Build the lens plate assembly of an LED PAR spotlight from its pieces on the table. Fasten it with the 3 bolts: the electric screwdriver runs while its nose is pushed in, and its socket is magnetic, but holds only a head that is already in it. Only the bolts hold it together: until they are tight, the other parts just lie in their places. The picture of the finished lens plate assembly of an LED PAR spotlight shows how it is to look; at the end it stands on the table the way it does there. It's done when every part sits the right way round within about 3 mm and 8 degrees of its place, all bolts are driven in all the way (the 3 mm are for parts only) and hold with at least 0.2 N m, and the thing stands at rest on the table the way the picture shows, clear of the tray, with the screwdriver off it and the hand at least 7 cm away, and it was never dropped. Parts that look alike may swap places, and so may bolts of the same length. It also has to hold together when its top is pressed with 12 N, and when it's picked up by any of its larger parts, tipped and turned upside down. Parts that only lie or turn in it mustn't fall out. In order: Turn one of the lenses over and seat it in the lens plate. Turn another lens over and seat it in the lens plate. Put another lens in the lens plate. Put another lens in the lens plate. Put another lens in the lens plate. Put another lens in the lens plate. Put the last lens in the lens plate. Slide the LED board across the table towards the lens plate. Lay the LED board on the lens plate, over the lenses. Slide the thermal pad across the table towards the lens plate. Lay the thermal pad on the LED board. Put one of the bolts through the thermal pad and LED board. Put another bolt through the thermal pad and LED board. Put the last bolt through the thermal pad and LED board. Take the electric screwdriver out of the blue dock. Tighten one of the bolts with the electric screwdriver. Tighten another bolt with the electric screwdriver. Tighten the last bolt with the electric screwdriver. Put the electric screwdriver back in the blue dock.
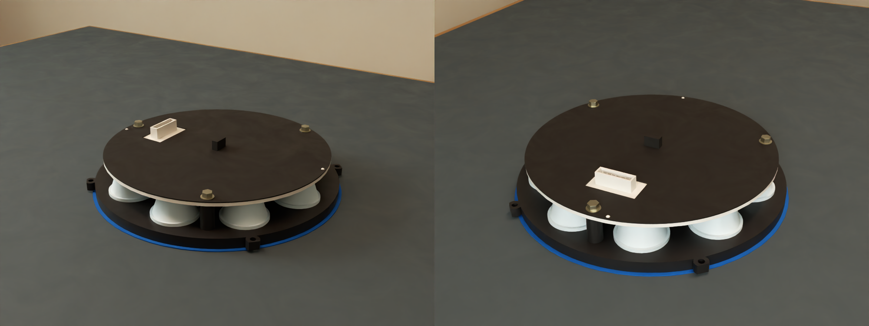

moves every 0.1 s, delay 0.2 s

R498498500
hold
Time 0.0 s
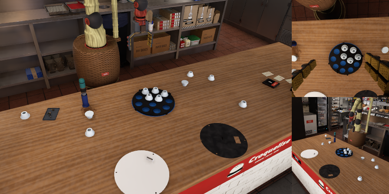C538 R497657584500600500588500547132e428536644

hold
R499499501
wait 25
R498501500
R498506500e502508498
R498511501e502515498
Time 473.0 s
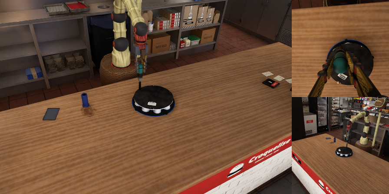C538 R498692575500600499590500544035e462590669

hold
hold
hold
hold
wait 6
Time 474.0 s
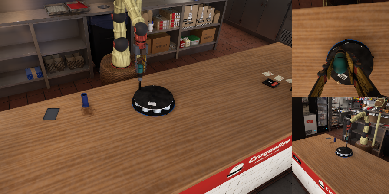C538 R498692575500600499590500544035e462590669

hold
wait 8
R499501501
R499499502
R499496502
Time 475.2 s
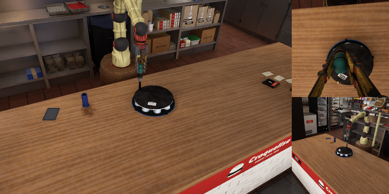C538 R498692575500600499590500544035e462590669

R499493501
R499488500
R500481498
R504479490
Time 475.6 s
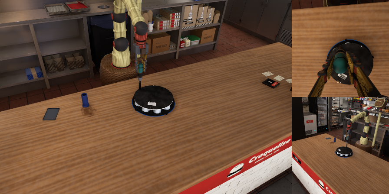C538 R499691575500600499590501544035e461590670

R508482480
R513487468
R517490460
R518493457
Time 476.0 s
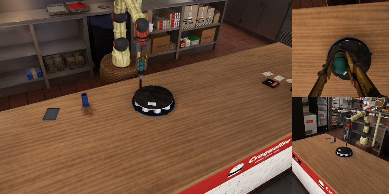C538 R501683569500600499590500544035e464591663

R519493458
R518496459
R518499457
R518502456
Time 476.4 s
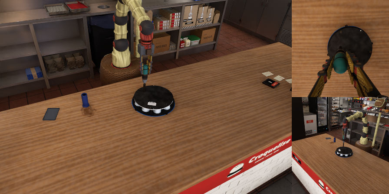C538 R509681551500600500590500544035e471596646

R520502456
R520503458
R519504461
R514504469
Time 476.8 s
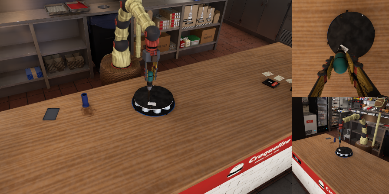C538 R516683532500600500590500544035e478606628

R508502479
R502499490
hold
R499496501
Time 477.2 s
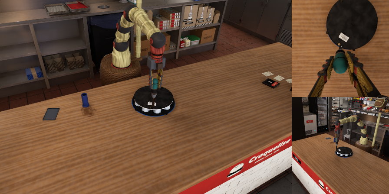C538 R521685519500600500590500545035e482613618

hold
hold
hold
hold
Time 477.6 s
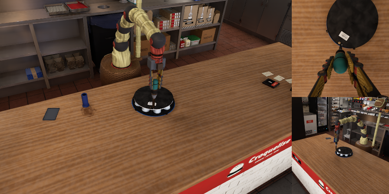C538 R521685519500600499590500545035e482613618

hold
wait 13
R498497501500500499500
R493498500501500497500
R486499500503500495500
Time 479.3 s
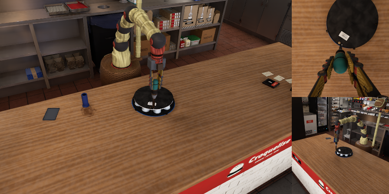C538 R521685519501600499590500544035e482613618

R479499500505500492500
R475499500506500491500
R476499500506500491500
R481501500505500493500
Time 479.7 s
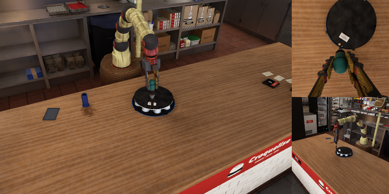C538 R514686519511599505589488544035e476613617

R490502500
R497502501501500499500
R500500502
hold
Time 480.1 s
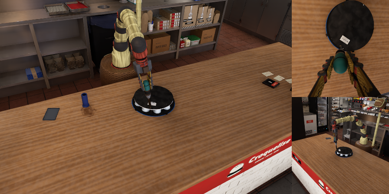C538 R509687518518598509588480543035e472613615

hold
hold
R500497501
hold
hold
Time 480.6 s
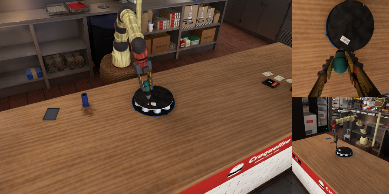C538 R509688519518598509588480543035e472613615

R500498502
R501499502
R501500502
R501501501
R500501500
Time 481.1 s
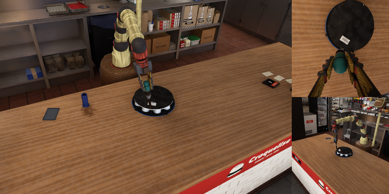C538 R509688519518598509588480543035e472613615

R500501500
hold
R500499501
R501498501
